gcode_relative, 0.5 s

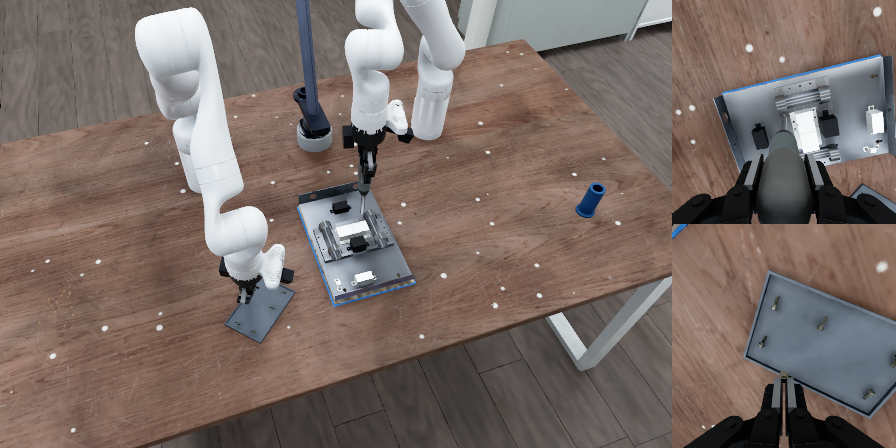R 460 -292 61, -26 4 -96, 86 -43 -25, 2. L 339 18 207, 1 0 -100, 97 -24 1, 34. Camera 1131 -337 1096, -58 21 -78, 32 95 1

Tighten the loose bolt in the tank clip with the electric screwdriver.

T1 G91 G1 X-25.6 Y24.2 Z13.1 A25.2 B-3.7 C16.3 S0.0
T2 G91 G1 X0.3 Y26.7 Z15.5 A0.0 B0.0 C0.0 S0.2
